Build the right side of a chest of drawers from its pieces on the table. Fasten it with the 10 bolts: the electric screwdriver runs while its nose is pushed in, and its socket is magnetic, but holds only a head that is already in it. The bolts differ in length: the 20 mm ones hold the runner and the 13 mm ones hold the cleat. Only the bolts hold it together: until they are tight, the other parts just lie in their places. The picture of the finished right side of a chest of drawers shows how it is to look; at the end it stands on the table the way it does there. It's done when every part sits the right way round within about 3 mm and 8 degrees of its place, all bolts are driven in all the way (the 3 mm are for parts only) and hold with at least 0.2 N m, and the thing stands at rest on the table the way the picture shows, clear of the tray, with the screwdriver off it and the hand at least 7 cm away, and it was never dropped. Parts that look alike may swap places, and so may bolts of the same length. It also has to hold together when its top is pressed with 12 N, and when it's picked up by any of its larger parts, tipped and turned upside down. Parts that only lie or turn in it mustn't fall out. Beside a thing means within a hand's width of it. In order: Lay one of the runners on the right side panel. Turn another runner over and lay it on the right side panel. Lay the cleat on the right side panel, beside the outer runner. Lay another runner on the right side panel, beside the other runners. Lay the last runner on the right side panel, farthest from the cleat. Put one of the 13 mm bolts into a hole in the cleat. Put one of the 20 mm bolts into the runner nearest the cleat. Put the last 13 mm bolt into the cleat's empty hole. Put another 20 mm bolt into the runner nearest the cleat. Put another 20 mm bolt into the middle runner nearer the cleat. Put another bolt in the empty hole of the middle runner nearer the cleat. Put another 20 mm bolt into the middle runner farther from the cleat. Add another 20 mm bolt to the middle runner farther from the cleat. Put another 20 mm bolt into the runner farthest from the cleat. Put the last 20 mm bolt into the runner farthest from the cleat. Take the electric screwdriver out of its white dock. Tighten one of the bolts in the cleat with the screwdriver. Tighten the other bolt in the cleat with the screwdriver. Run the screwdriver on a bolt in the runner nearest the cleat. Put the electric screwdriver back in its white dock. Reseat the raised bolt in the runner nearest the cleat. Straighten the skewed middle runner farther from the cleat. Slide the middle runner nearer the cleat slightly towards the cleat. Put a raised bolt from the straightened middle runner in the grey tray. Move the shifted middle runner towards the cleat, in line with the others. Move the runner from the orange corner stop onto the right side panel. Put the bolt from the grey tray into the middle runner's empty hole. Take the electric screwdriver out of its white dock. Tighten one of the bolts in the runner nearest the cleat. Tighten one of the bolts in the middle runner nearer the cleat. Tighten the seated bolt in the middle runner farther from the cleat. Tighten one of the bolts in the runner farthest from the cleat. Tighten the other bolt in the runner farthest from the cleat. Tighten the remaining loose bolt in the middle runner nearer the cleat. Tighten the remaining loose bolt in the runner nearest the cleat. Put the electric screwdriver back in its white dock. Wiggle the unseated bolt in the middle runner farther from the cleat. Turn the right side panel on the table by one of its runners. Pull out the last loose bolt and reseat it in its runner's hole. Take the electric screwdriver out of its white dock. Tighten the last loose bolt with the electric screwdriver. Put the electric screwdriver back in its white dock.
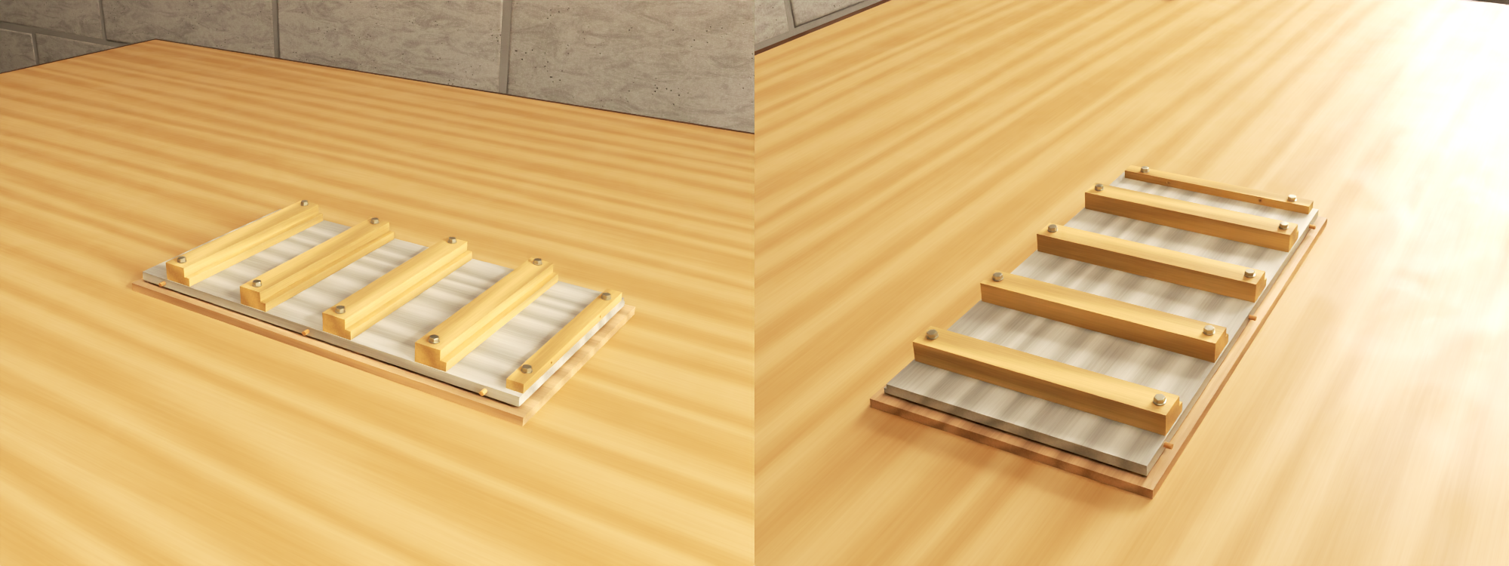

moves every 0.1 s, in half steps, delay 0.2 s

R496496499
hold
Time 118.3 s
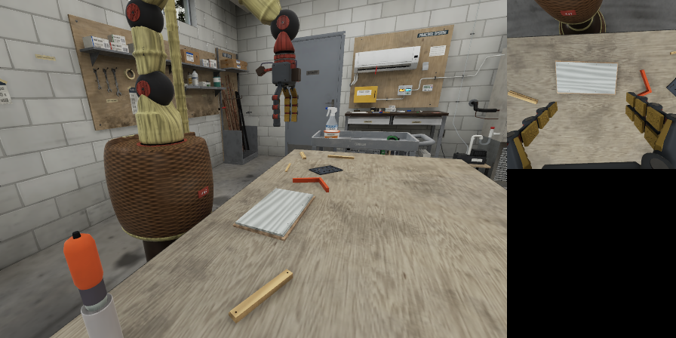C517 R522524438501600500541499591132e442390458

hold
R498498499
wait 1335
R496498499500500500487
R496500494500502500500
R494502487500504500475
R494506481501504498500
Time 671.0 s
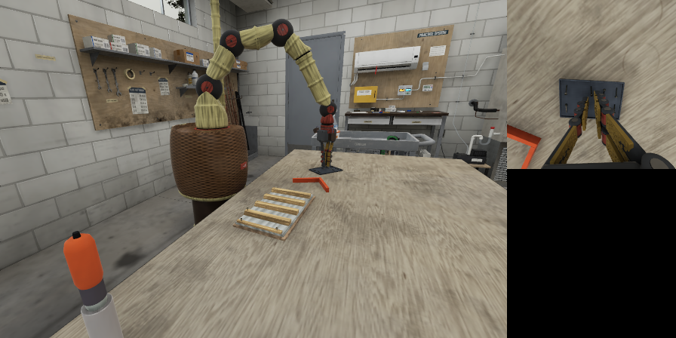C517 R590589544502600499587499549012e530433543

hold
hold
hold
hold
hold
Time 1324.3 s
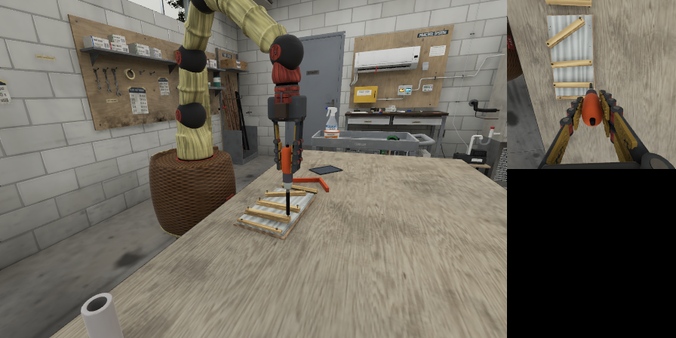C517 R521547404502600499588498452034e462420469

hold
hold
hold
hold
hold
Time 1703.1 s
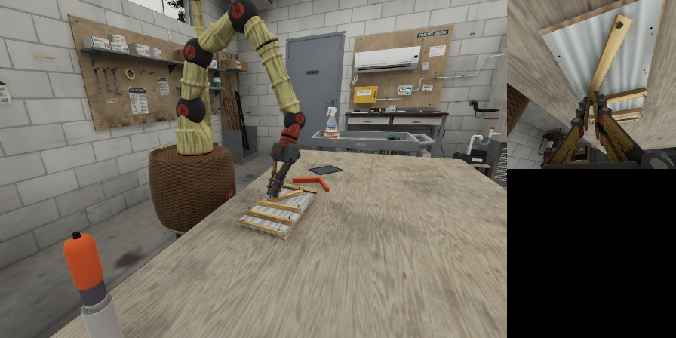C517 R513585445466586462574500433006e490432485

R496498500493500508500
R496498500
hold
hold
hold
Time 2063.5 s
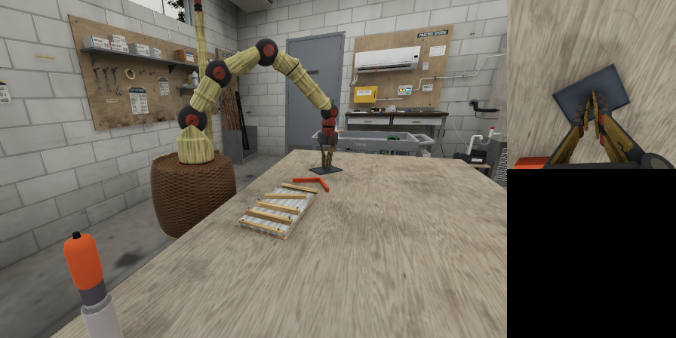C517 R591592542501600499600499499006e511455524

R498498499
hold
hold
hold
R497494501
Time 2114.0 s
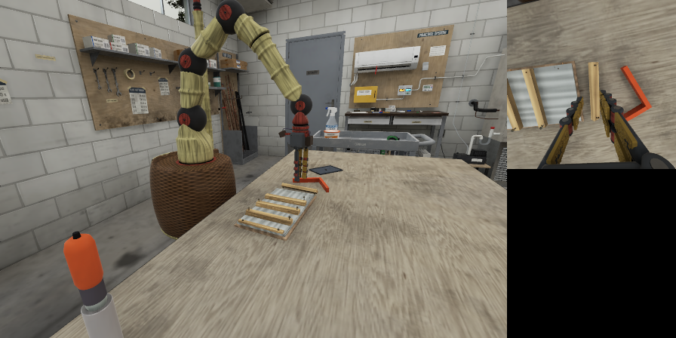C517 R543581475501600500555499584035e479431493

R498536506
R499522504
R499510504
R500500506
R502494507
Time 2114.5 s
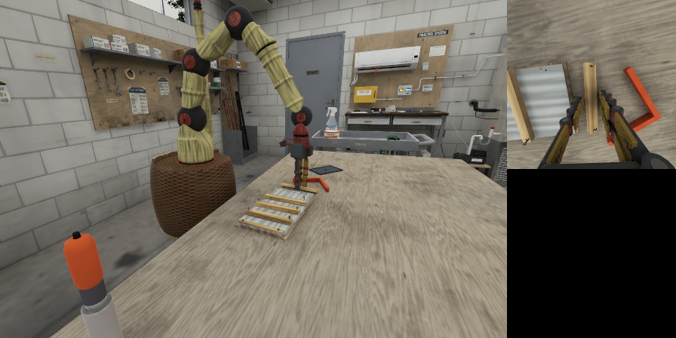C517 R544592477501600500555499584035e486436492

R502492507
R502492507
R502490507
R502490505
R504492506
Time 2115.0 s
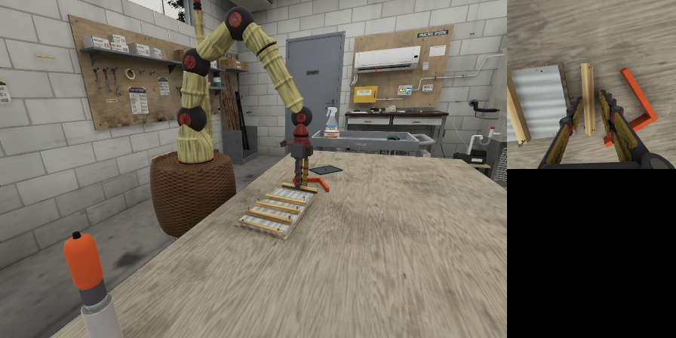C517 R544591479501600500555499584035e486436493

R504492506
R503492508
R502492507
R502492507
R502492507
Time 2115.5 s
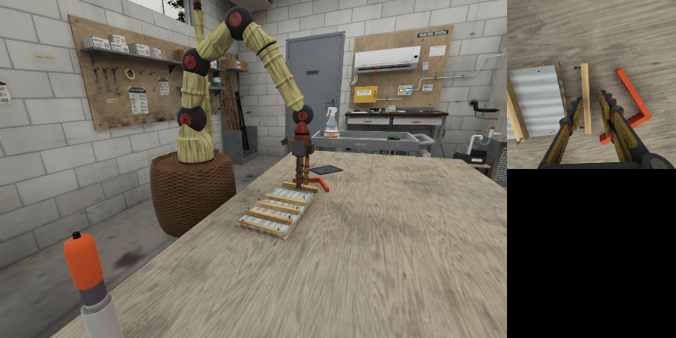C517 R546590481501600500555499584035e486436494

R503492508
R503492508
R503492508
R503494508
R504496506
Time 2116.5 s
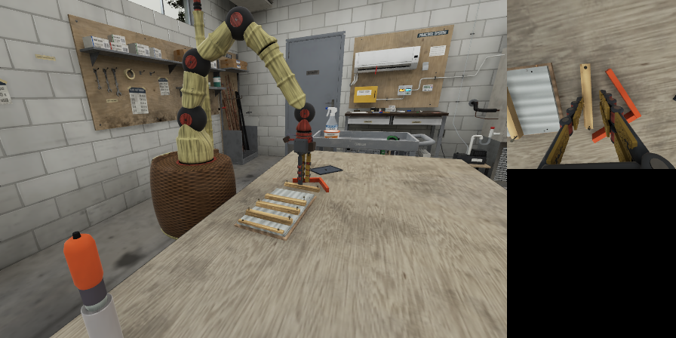C517 R548588485501600500555499584035e486435496

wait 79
R495500496
R494504493
R491508490
R492512488
R491512490
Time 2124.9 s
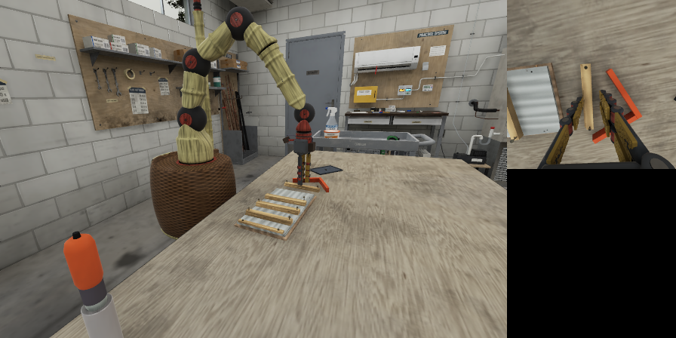C517 R548589484501600500555499584035e487435496

R494512493
R497508497
R499504497
R498500499
hold
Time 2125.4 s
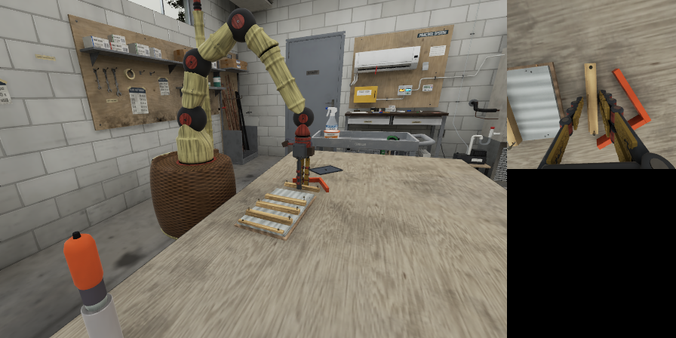C517 R547593482501600500555499584035e488437494

R496498500500500500483
hold
R498496499
hold
hold
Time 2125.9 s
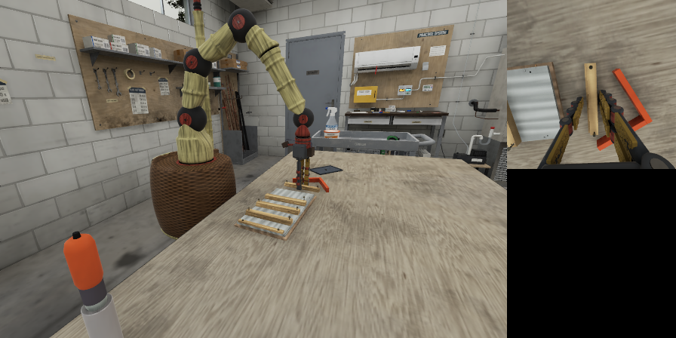C517 R547593482501600500555499584034e489438494

hold
hold
R498498499500500500494
hold
hold
hold
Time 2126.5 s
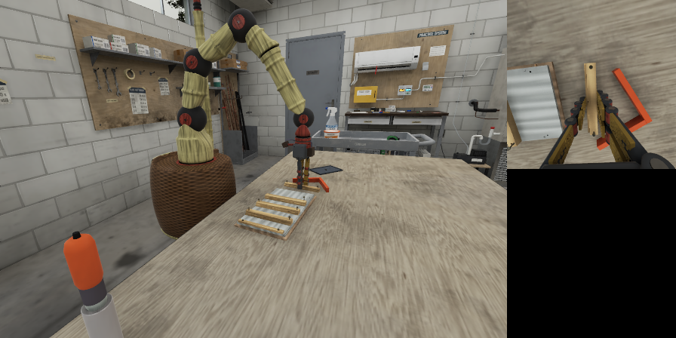C517 R547593482501600500555499584022e489437494

hold
hold
hold
hold
hold
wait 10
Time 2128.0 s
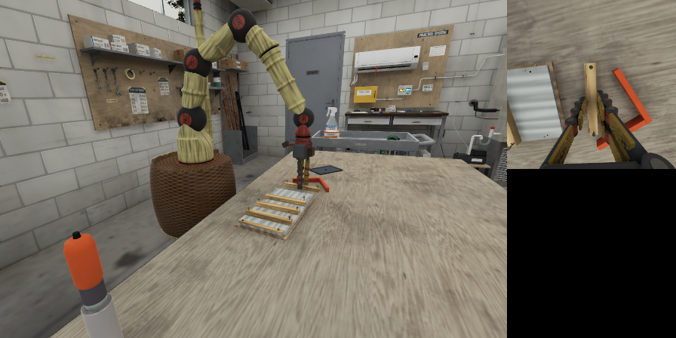C517 R547593482501600500555499584022e489438494

R496496499
R496490499
R496482499
R497466497
R494454493
R487442484
R480438475500498500500
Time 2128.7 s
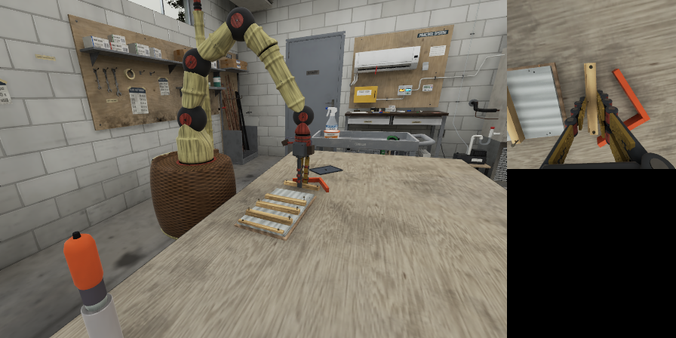C517 R546589482501600500555499584022e484434495

R471442457500494500500
R465456440500494500500
R459480429500494500500
R459504429499494502500
R465522440497494501500
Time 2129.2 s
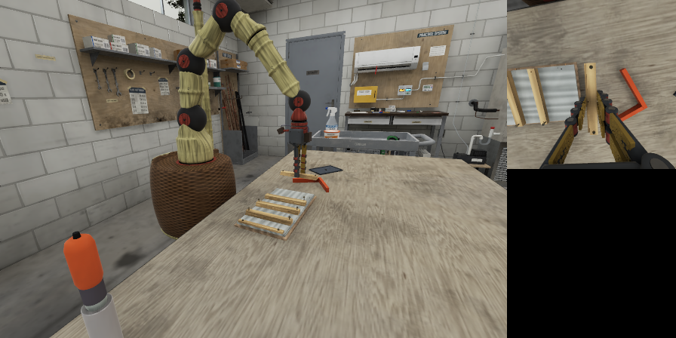C517 R541576473502600501552498585022e474428493

R472530455497496501500
R481534476
R489532489
R494524498
R498512499
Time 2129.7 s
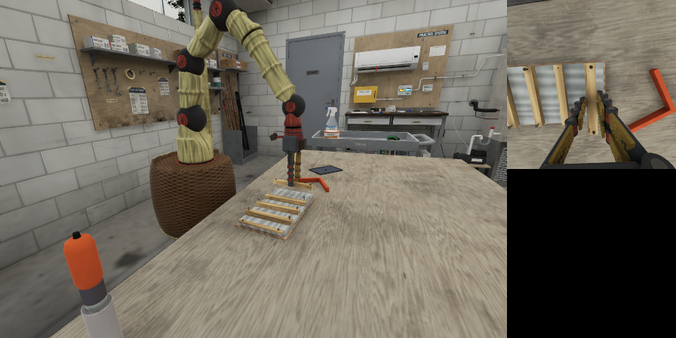C517 R533582459501600501549499587022e474430486

R498502499
hold
hold
hold
hold
hold
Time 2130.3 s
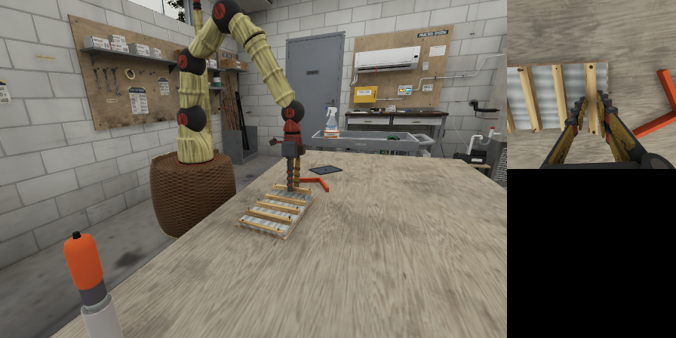C517 R533586459501600500549499587022e476432485

hold
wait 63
R498500499
R498506499500498500500
R498510499498498499500
R497514501
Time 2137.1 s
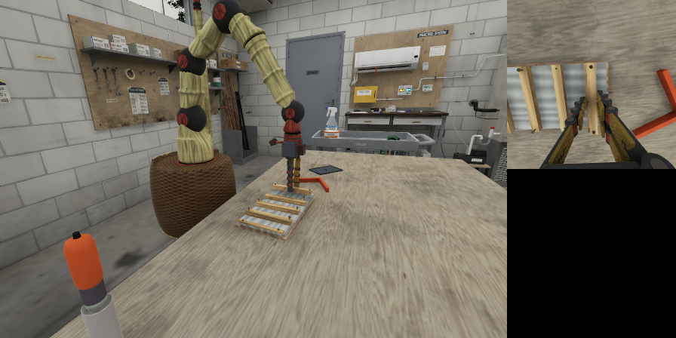C517 R533586459501600500548499587022e477432485

R497512501
R496508499
R499502497
R498500499
hold
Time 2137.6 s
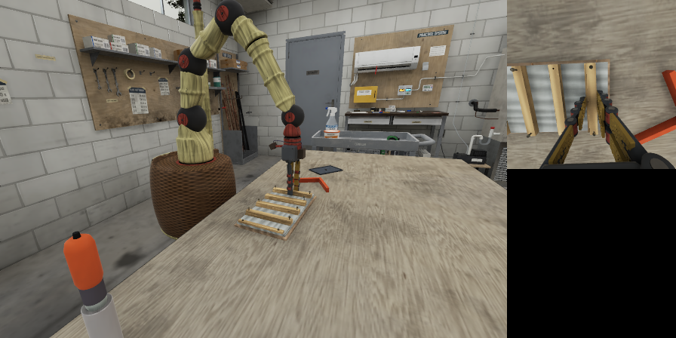C517 R533590459501600499548500588022e479434484

hold
hold
hold
hold
hold
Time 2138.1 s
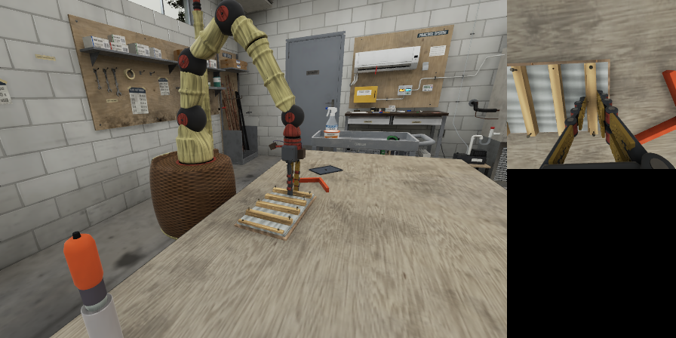C517 R533590459501600499548500588022e479434484

hold
hold
hold
hold
hold
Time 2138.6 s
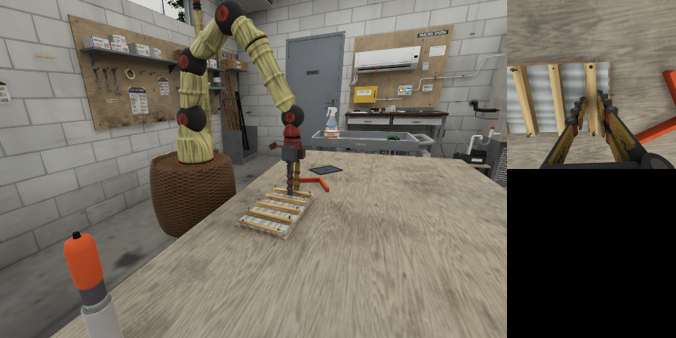C517 R533590459501600499548500588022e479434484

hold
hold
hold
hold
hold
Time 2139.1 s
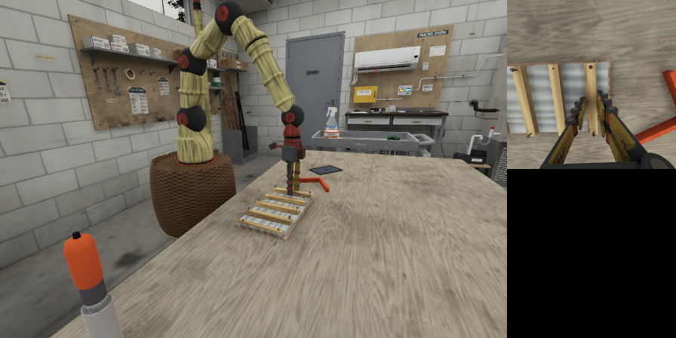C517 R533590459501600499548500588022e479434484

hold
hold
hold
hold
hold
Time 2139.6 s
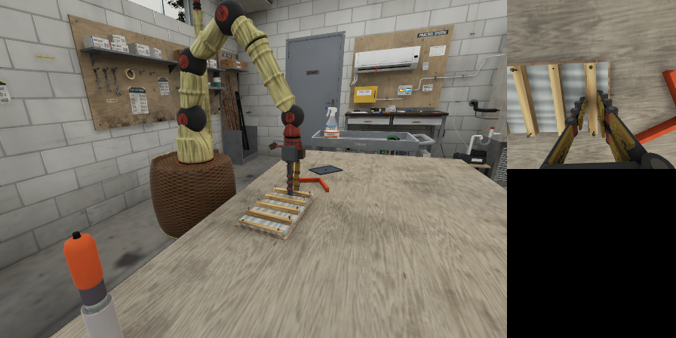C517 R533590459501600499548500588022e479434484

hold
hold
hold
hold
hold
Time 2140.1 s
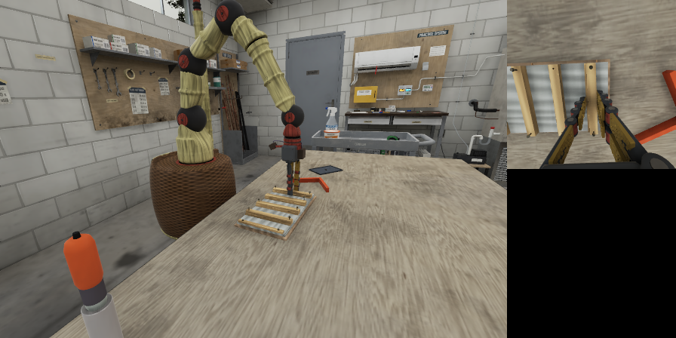C517 R533590459501600499548500588022e479434484

hold
hold
hold
hold
hold
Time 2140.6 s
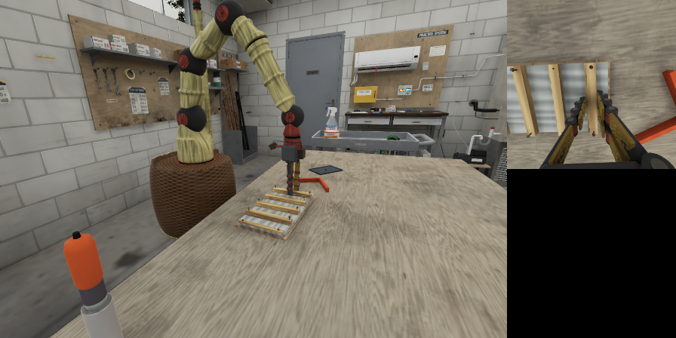C517 R533590459501600499548500588022e479434484

hold
hold
hold
hold
hold
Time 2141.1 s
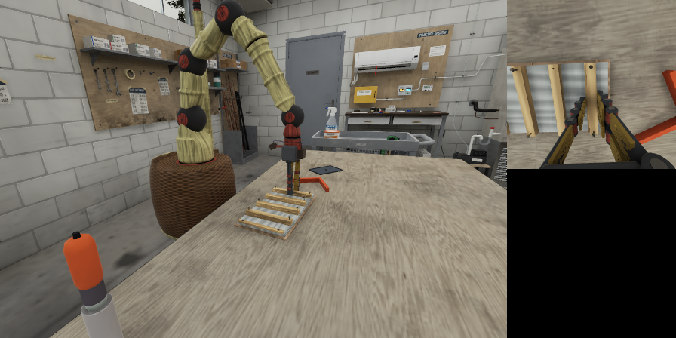C517 R533590459501600499548500588022e479434484

hold
hold
hold
hold
hold
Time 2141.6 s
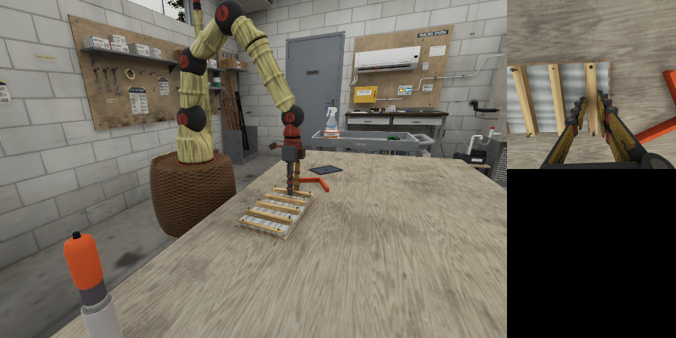C517 R533590459501600499548500588022e479434484

hold
hold
hold
hold
hold
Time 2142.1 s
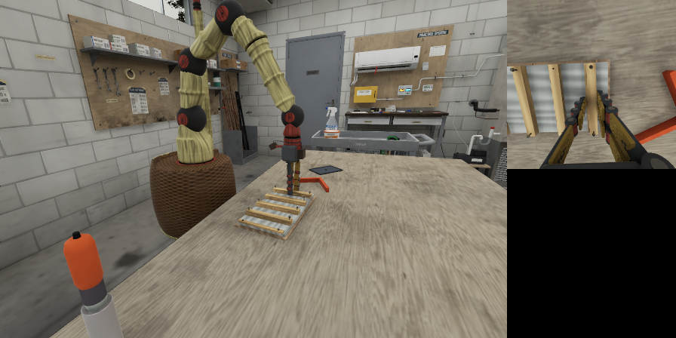C517 R533590459501600499548500588022e479434484

hold
hold
hold
hold
hold
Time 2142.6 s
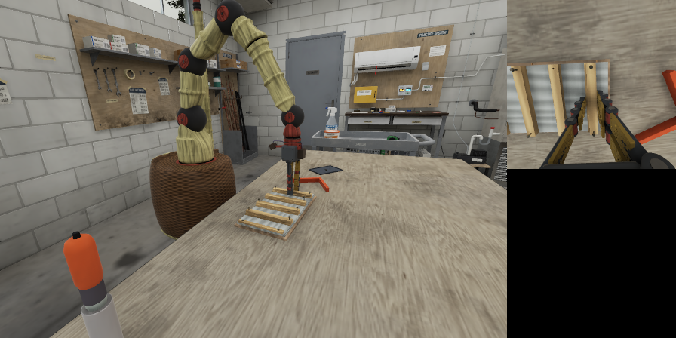C517 R533590459501600499548500588022e479434484

hold
hold
hold
hold
hold
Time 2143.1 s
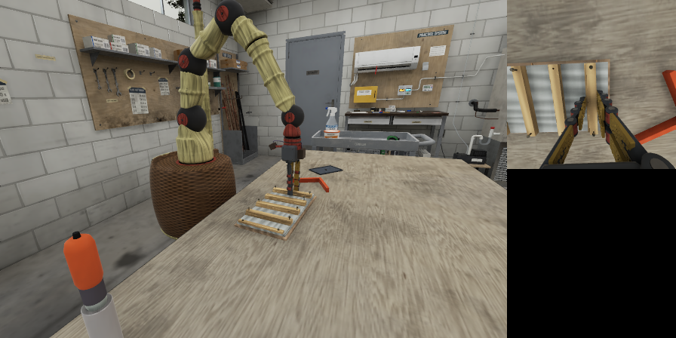C517 R533590459501600499548500588022e479434484

hold
hold
hold
hold
hold
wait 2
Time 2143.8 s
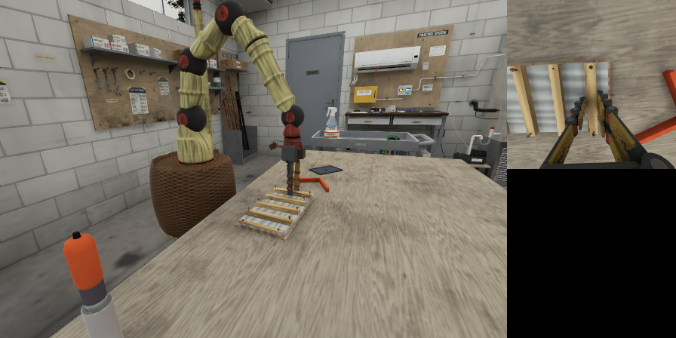C517 R533590459501600499548500588022e479434484

hold
hold
hold
hold
hold
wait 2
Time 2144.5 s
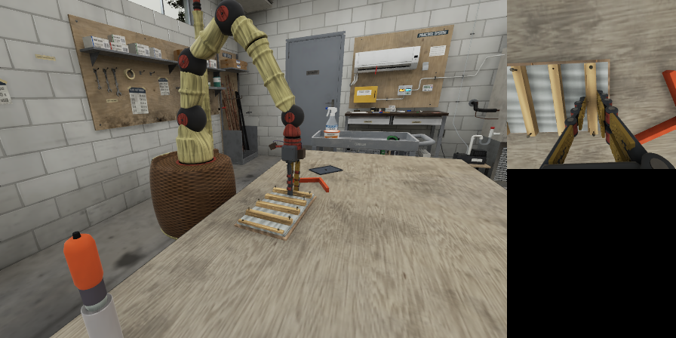C517 R533590459501600499548500588022e479434484

hold
hold
hold
hold
hold
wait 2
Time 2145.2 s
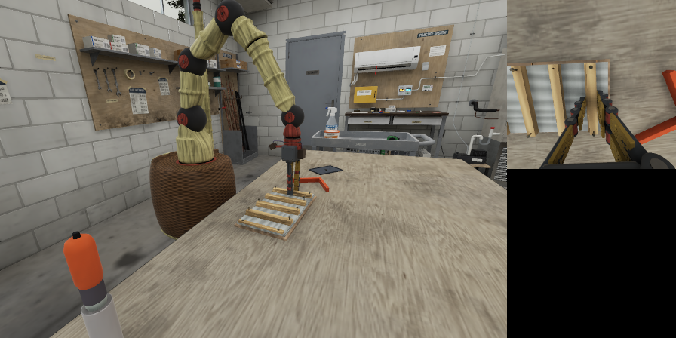C517 R533590459501600499548500588022e479434484

hold
hold
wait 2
R498498499500500500515
R498498499500500500513
hold
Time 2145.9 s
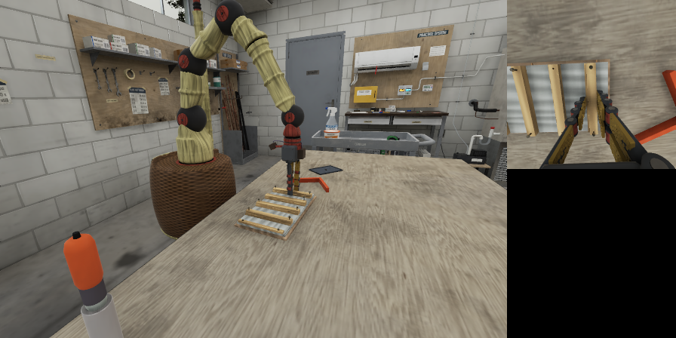C517 R533590459501600499548500588022e479434484

hold
hold
hold
R498494499
R498488499
